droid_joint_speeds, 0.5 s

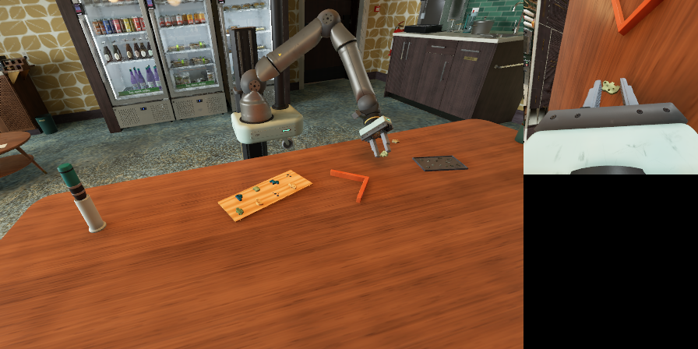R joints -84 53 -32 109 -76 30 23, 476 379 58, 82 -16 -56, -56 -47 -69, 34. Torso joints 473. Base. Camera 1218 -214 522, -84 15 -53, 22 97 -8

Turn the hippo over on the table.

[-0.12, 0.04, -0.21, -0.01, 0.39, -0.23, 1.47, 0.72, 0.000, 0.000, 0.000, 0.000]
